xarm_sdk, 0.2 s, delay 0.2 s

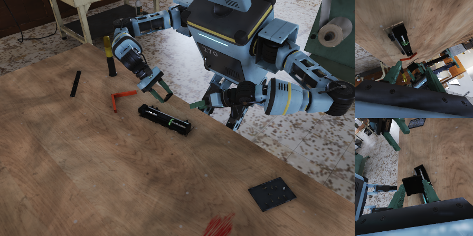R 474 -4 160, -26 67 -69, 96 10 -26, 45. L 445 154 179, 34 -77 -54, 84 -1 55, 61. Base. Camera 1092 660 879, -53 -50 -68, -70 72 1
right.set_servo_cartesian([473.8, -3.7, 159.8, -159.7, -42.4, 82.1])
right.set_gripper_position(348)
left.set_servo_cartesian([444.8, 154.1, 178.8, 134.7, 39.8, 56.2])
left.set_gripper_position(475)
base.move(0.0, 0.0, 0.0)

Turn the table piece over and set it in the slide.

right.set_servo_cartesian([480.5, -3.1, 113.3, -175.5, -13.4, 99.6])
right.set_gripper_position(271)
left.set_servo_cartesian([420.7, 228.1, 144.1, 164.0, 21.4, 83.7])
